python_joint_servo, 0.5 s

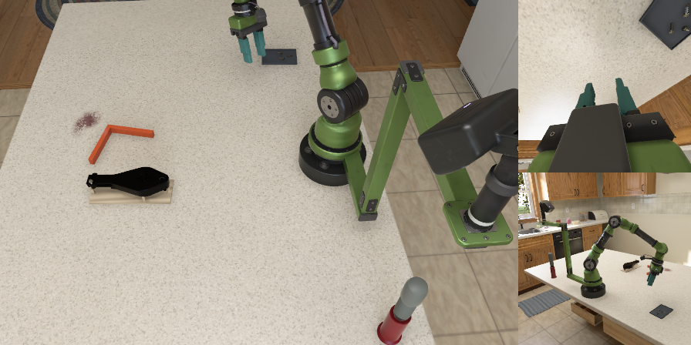R joints 53 28 -10 98 -22 84 -35, 177 -329 109, -17 24 -96, -80 -60 -1, 40. Camera 249 765 891, -5 -64 -77, -100 8 0
arm.servo_j([0.930, 0.494, -0.168, 1.708, -0.379, 1.473, -0.607])
arm.gripper.move(0.040)

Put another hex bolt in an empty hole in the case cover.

arm.servo_j([0.958, 0.593, -0.452, 1.751, -0.045, 1.100, -1.049])
